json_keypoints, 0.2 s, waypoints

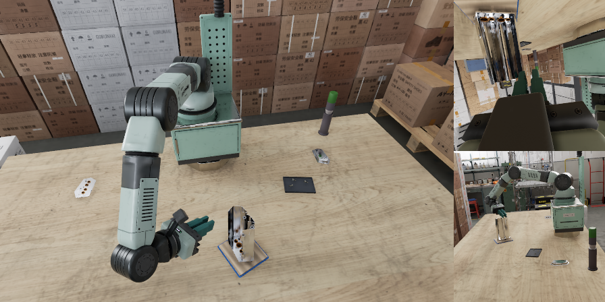R 458 -50 162, -56 72 -42, -78 -62 -2, 11. Camera 904 -67 800, -75 13 -65, 18 98 -1
{"arm": {"points": [524.8, -136.1, 212.4, 470.2, -40.2, 162.7, 445.6, -59.7, 162.0]}}

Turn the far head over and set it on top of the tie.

{"arm": {"points": [497.7, -178.0, 223.4, 452.7, -86.1, 158.9, 427.7, -105.0, 156.9]}}
